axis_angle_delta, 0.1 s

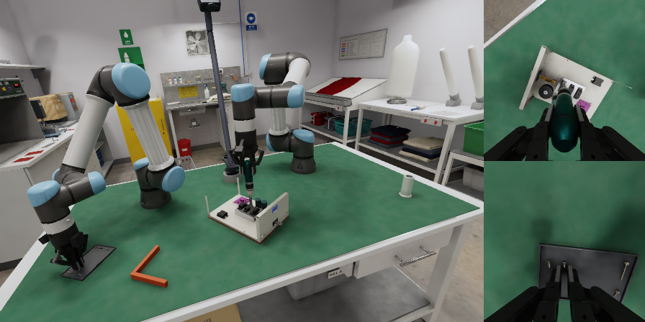R 421 -659 789, 0 0 -100, -90 44 0, 8. L 422 -28 1006, 1 -1 -100, -55 -84 0, 30. Camera 1167 -251 1360, -89 24 -38, 29 95 -8

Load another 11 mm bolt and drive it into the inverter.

right position: 0.0 0.0 -0.1; gripper: 0.9
left position: 0.0 0.0 -0.1; gripper: 2.0
